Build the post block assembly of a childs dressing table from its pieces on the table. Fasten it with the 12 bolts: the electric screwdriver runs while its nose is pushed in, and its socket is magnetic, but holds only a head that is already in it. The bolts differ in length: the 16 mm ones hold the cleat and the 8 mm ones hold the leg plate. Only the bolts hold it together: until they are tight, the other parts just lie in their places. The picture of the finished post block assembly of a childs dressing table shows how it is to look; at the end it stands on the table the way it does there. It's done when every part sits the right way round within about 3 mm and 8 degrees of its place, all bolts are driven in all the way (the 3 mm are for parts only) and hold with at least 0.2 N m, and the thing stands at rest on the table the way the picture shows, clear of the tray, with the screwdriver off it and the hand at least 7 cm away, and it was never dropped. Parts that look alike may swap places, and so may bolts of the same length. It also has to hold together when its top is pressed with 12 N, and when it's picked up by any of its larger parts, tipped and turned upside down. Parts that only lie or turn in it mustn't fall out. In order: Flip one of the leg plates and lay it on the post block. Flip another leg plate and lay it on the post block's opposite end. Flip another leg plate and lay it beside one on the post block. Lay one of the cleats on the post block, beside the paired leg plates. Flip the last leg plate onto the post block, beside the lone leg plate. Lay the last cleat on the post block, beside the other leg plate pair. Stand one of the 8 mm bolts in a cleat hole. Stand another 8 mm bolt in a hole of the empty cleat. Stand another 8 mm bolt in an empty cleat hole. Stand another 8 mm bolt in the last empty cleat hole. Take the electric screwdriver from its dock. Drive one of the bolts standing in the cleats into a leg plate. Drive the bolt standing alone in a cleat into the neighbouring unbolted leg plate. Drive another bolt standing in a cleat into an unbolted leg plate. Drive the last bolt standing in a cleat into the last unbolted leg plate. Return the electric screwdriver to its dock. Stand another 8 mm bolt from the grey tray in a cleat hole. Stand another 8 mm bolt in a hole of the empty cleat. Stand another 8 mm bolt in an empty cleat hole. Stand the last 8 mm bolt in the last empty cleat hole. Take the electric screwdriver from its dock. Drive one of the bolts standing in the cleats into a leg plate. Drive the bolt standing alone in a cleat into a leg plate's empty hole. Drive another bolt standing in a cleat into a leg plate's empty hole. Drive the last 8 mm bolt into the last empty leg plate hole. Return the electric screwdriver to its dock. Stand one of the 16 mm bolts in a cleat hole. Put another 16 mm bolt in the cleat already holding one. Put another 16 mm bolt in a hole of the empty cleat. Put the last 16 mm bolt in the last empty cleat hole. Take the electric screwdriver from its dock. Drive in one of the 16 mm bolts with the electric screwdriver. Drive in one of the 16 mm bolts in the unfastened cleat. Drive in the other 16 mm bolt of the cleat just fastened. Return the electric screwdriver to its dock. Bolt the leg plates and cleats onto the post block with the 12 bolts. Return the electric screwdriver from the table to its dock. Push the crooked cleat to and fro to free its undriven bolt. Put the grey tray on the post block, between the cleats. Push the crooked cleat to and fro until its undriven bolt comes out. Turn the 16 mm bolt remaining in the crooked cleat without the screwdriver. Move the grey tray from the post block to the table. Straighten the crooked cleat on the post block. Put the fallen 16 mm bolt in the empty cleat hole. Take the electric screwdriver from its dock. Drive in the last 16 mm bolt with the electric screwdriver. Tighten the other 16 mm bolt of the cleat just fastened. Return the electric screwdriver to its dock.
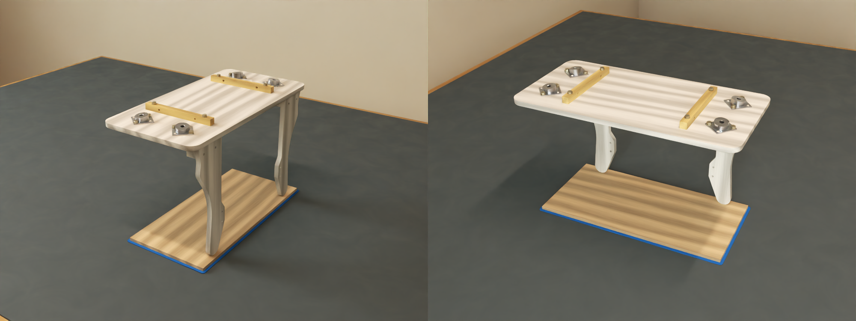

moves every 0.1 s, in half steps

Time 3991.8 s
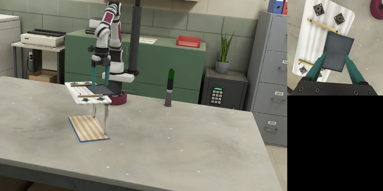C519 R457613610500600501577500564060

R500500500500392500460
R497500500500388500460
R497500500500388500460
R497500492500396500461
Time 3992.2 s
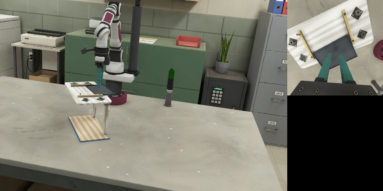C519 R456613610500600501498499600017

R485500464499424498500
R471502434499454498500
R463502420498470501500
R460500420498474501500
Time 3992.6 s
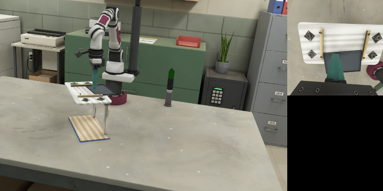C519 R451613596500600502464498593000

R461500417498474501500
R461500417498472501500
R461502417498472501500
R467502425496476501500
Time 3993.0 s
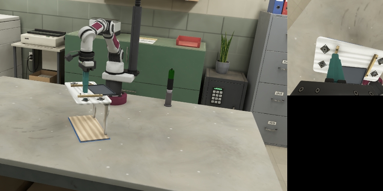C519 R443613579499600503446498584000

R481502454496486501500
R492504483
R496510495
R499516498
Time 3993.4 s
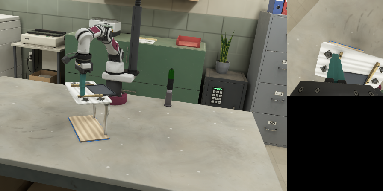C519 R442614576499600501442499582000

R500516500
R500512500
R500510500
R502508499
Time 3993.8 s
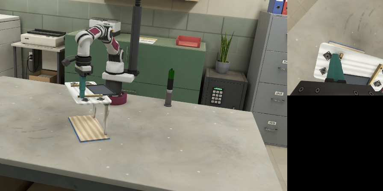C519 R442617576499600501443499582000

hold
hold
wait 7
R498500501500500500528
hold
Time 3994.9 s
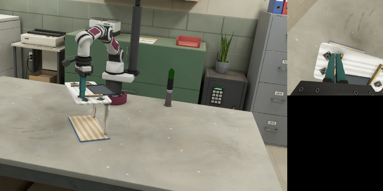C519 R442617576499600501443499582003

R498500501
hold
hold
hold
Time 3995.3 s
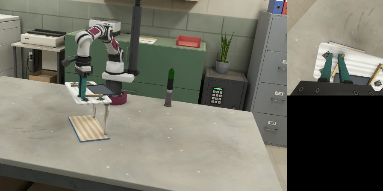C519 R442617576499600501444499583017

hold
hold
hold
hold
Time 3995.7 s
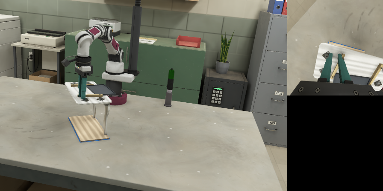C519 R442617576499600501444499583017

hold
hold
hold
hold
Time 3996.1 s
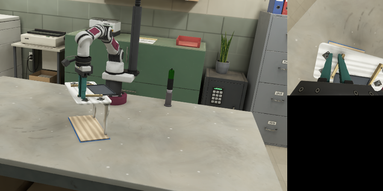C519 R442617576499600501444499583017

hold
hold
hold
hold
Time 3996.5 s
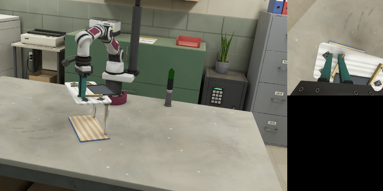C519 R442617576499600501444499583017

hold
hold
hold
hold
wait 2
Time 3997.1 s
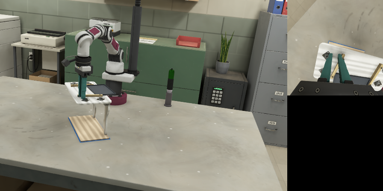C519 R442617576499600501444499583017

hold
hold
hold
hold
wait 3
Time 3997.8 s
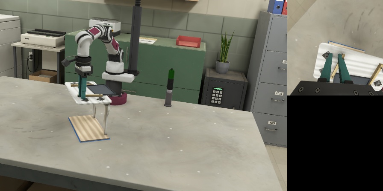C519 R442617576499600501444499583017

hold
hold
hold
hold
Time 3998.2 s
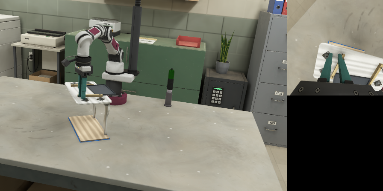C519 R442617576499600501444499583017

hold
hold
hold
hold
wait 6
